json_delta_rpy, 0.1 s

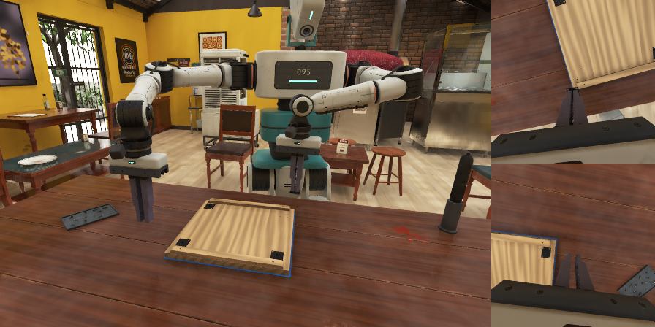R 533 -470 97, 0 0 -100, -25 -97 0, 11. L 355 -48 99, 0 0 -100, -36 -93 0, 3. Base. Camera 1149 -231 440, -95 3 -31, 3 100 1

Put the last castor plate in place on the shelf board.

{"left": {"position": {"x": -1.5, "y": -8.4, "z": -10.9}, "rotation": {"roll": 0.2, "pitch": 0.0, "yaw": 1.9}, "grip": 0.00}}
